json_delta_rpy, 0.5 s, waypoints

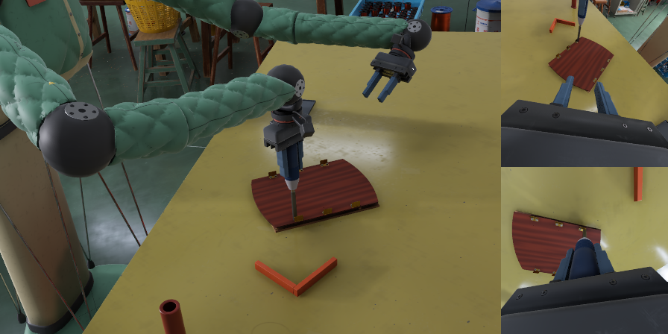R 756 -81 928, 3 -3 -100, -54 -84 1, 36. L 912 254 962, -44 -71 -54, -84 54 -3, 40. Camera 1040 -1172 1655, -28 80 -54, 96 28 -9

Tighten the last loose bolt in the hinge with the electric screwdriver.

{"right": {"position": {"x": -4.5, "y": 8.0, "z": 1.2}, "rotation": {"roll": -2.8, "pitch": -1.6, "yaw": 0.1}, "grip": 0.00}, "left": {"position": {"x": 0.2, "y": 0.0, "z": -0.1}, "rotation": {"roll": 0.0, "pitch": 0.0, "yaw": 0.1}}}
